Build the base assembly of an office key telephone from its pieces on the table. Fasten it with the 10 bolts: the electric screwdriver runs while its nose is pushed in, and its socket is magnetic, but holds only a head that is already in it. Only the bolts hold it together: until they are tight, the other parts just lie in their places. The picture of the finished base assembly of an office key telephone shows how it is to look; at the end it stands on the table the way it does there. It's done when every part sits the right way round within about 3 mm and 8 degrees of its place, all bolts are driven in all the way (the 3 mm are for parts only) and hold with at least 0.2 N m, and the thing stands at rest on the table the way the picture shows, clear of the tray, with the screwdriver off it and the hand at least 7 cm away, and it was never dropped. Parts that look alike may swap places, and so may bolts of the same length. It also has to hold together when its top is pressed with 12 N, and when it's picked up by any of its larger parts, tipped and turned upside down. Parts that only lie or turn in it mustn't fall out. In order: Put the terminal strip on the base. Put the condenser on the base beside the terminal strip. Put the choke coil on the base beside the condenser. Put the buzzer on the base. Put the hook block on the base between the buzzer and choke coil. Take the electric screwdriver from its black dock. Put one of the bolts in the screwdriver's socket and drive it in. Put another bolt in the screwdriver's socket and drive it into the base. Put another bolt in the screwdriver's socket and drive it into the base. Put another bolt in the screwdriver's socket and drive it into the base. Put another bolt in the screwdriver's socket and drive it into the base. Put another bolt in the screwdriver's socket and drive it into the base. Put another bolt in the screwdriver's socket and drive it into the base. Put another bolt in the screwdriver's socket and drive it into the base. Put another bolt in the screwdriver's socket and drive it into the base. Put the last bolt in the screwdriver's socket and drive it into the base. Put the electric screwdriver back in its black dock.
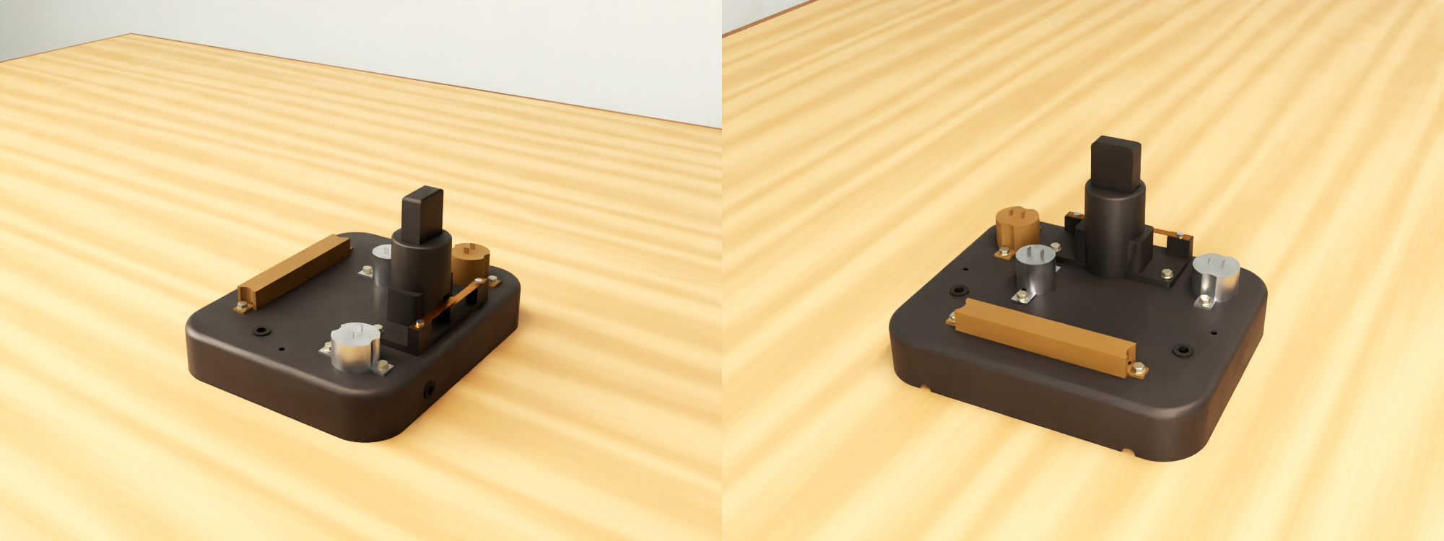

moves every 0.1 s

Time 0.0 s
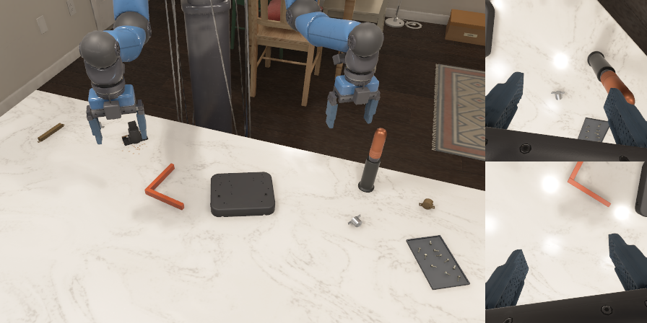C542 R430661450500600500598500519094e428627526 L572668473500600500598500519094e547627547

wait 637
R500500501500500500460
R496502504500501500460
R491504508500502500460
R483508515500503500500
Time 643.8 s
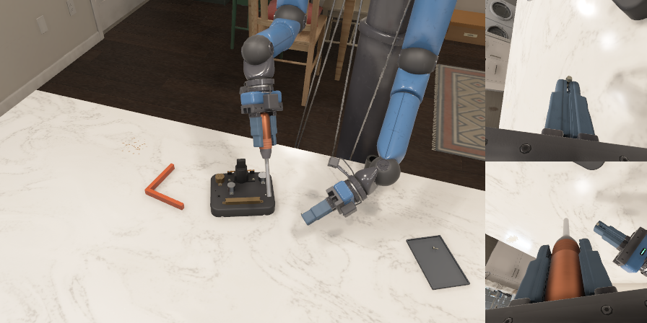C542 R517670452508580440580531552032e539636561 L542708424416545470530585543001e619639503

L456490508524486527500
L460491507523489525500
L466492506520492522500
L476494504515495516500
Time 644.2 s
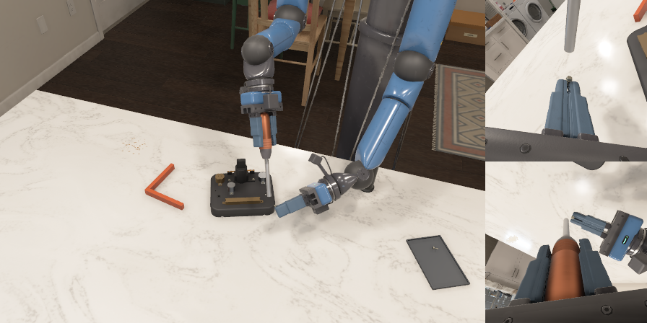C542 R517670452508580440580531552032e539636561 L524704427409523466490568573001e614639496

L485496503509497510500
L493498502504499505500
L498499501
hold
hold
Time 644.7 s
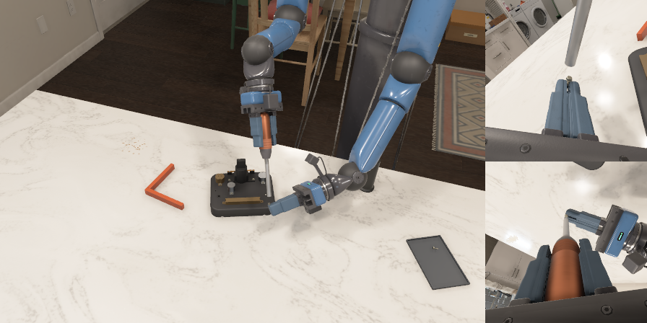C542 R517670452508580440580531552032e539636561 L520703428408517466482560578001e612638493

hold
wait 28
R500501500
R499504498
R499506497
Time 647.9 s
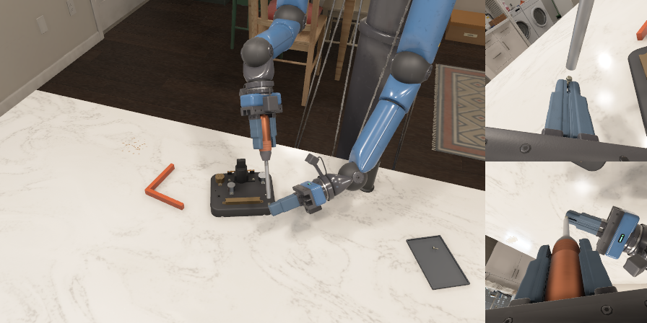C542 R516671452508580440580531552032e539636561 L520703428408517466483560578001e612638493

R500506496
R501505497
R501503498
R501501499
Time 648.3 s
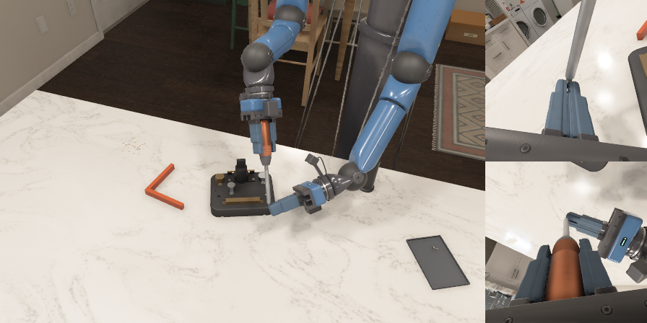C542 R516674450508580440580531552032e539636560 L520703428408517466483560578001e612638493

R501501499
R502501499
R502500500
hold
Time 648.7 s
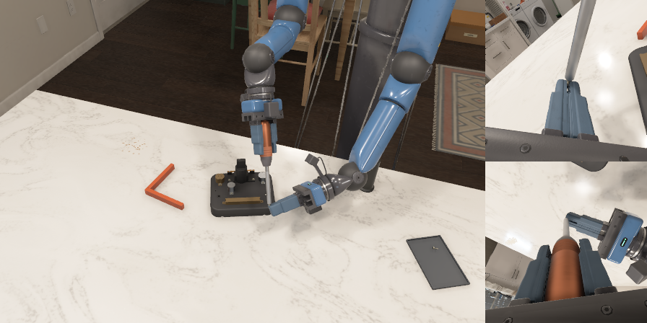C542 R517674450507580440580531551032e539636560 L520703428408518466482560578001e612638493

R500501501
R499501500
R498500499
R500499498
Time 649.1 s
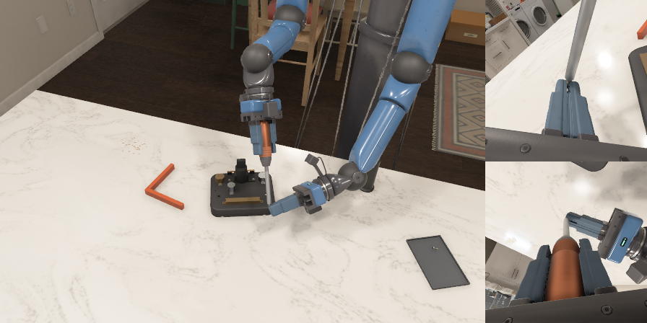C542 R516674450508580440580530552032e539636560 L520703428408518465482560578001e612638493

R502498499
R502499500
R502500501499500500500
hold
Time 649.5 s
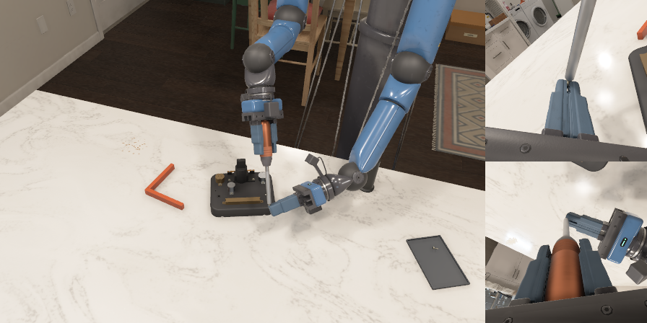C542 R517674450507580440580531551032e539636560 L520703428408518466482560578001e612638493

hold
R500500500
hold
hold
hold
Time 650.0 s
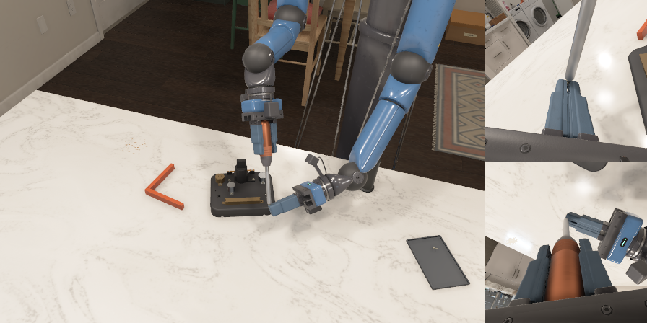C542 R517674450507580440580531551032e539636560 L520703428408518466483560578001e612638493

hold
R501500500500502498500
R501500499501508494500
R501500499501514489500
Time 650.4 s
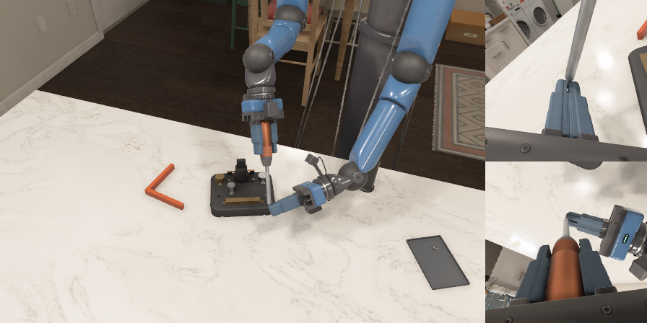C542 R517674450507580440586526545032e539636560 L520703428408518466482560578001e612638493

R500500500501516487500
R500500500502516487500
R501500500502516487500
R501499500502517488500
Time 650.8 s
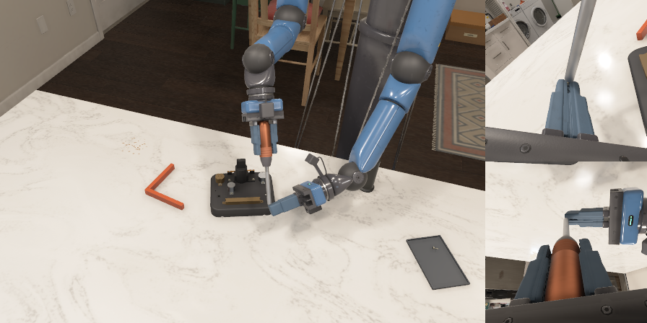C542 R517675450507580440597507522032e539636560 L520703428408518466483560578001e612638493

R501499500501516488500 L500499500
R500499500501516487500
R500500500502516487500
R500500500502516488500
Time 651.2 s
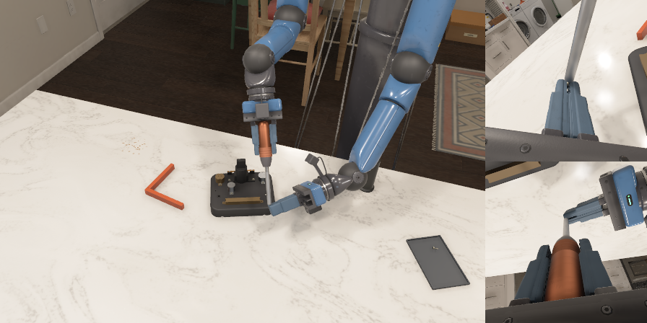C542 R517675450508580440599488497032e539636560 L520703428408518466483560578001e612638493

R500500500502516488500
R501499500501516488500
R501499500501516488500
R501500500502516488500
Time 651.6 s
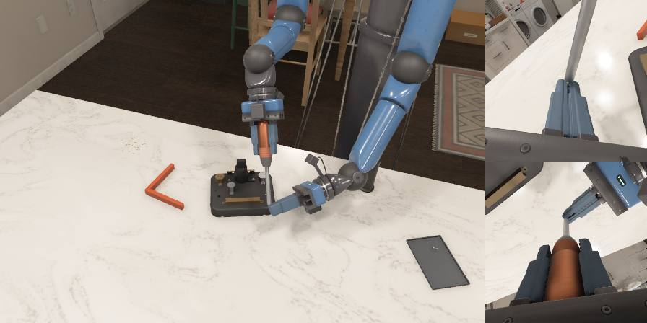C542 R517675450507580440592471472032e539636560 L520703428408518466483560578001e612638493

R500500500502516487500
R500500500501514489500
R500500500501508494500
hold
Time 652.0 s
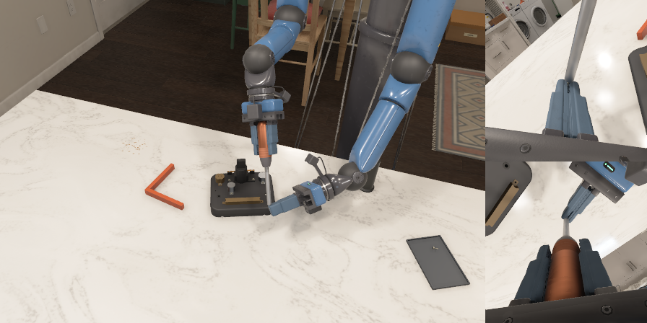C542 R517675450508580440581460457032e539636560 L520703428408518466483560578001e612638493

hold
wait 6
L500499500500500500514
L500499500500500500509
hold
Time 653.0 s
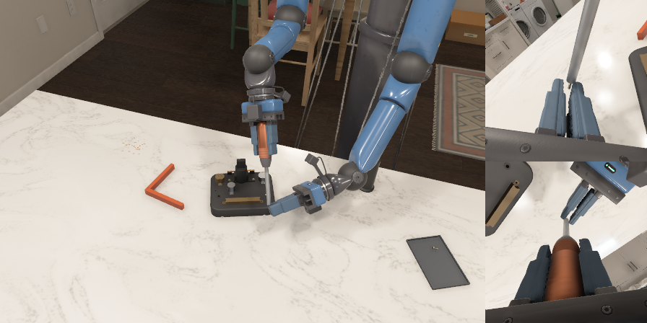C542 R517675450507580440581461457032e539636560 L520703428408518466483560578015e612638493

R501499499
L501500501
hold
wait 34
R500498501 L500500500
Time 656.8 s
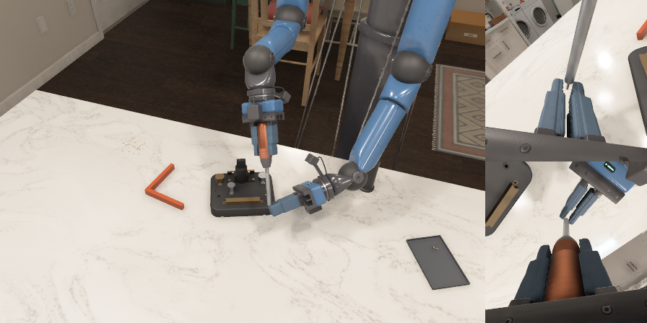C542 R517675450508580440581460458032e539636560 L520703428408518466483560578010e612638493

R500497502 L501501499
R500496503 L504503498501500500500
R500494504503500501500 L512506497502500497500
R499495505507500501500 L520508495503500493503
